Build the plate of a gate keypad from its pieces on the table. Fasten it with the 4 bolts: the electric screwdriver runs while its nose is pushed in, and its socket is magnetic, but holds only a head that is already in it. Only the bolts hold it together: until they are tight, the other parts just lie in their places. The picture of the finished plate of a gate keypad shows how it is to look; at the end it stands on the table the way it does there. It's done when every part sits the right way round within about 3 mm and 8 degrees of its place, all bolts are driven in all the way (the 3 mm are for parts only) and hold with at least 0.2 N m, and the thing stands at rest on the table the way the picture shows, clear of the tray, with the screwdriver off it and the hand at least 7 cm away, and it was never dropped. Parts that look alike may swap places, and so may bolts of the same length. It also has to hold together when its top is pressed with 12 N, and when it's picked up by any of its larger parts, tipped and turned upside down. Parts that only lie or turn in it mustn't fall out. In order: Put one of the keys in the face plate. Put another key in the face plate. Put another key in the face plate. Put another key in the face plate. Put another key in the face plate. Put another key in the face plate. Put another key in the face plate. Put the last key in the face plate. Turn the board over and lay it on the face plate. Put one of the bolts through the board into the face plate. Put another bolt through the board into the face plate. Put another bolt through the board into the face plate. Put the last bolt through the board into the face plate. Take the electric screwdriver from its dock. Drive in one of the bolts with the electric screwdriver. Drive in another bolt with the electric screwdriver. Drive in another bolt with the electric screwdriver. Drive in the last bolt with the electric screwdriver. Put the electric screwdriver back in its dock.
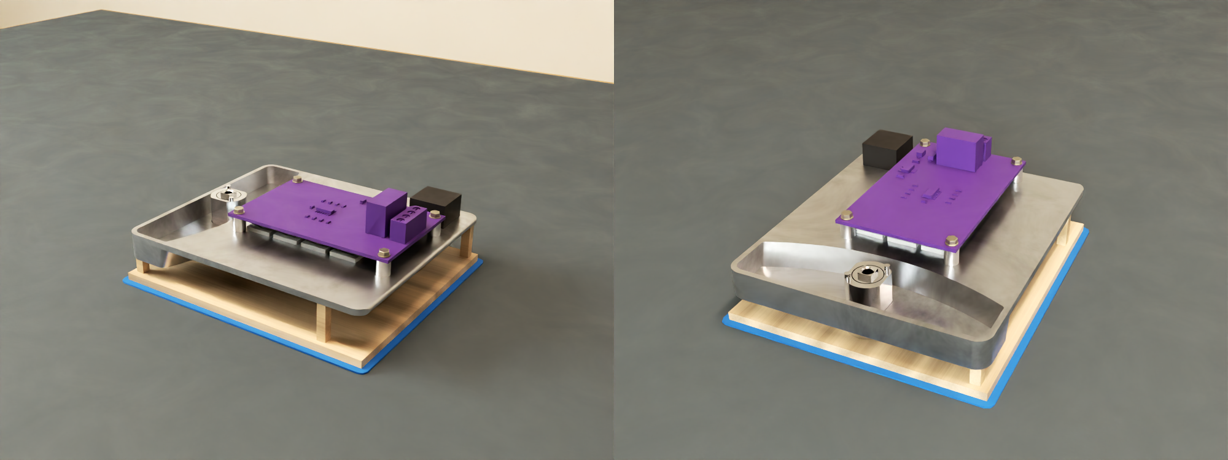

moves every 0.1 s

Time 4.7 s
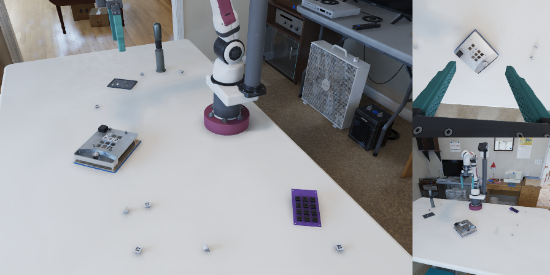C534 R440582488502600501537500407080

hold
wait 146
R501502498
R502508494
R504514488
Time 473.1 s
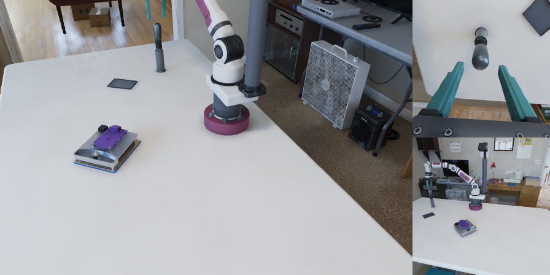C534 R445609640496599509407500463056

hold
hold
hold
hold
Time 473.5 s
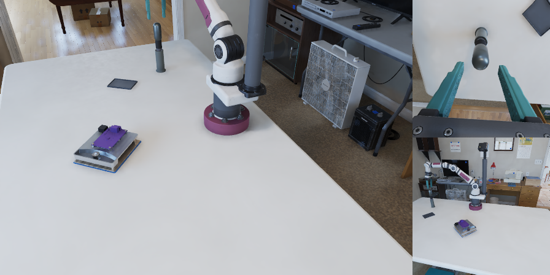C534 R445609640496599509407500463056

done
